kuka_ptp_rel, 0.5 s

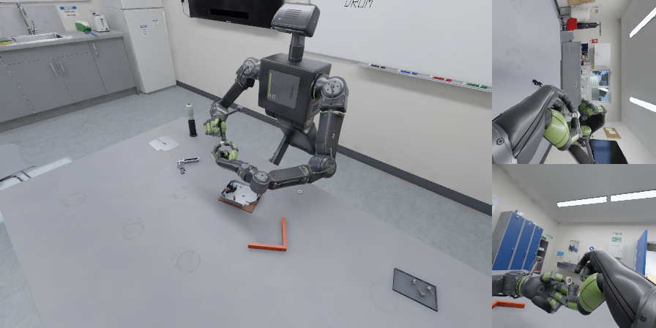R joints 20 34 -36 125 12 -23 51, 477 -17 236, 50 73 -47, 60 11 79, 14, tips 17 27 106, 17 68 108, 6 44 74, -10 40 66, -21 39 60. L joints 36 20 -33 76 129 -65 41, 480 -8 231, -50 -73 47, -63 68 37, 3, tips 18 -34 106, 18 -60 107, 6 -45 63, -10 -43 56, -22 -42 51. Torso joints 379. Base. Camera 978 539 714, -59 -50 -63, -66 75 2

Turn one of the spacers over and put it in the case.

R: PTP_REL {A1 3.81, A2 1.94, A3 -4.09, A4 -6.33, A5 5.52, A6 10.14, A7 0.83}
R: GRIP(14.3)
L: GRIP(0.0)
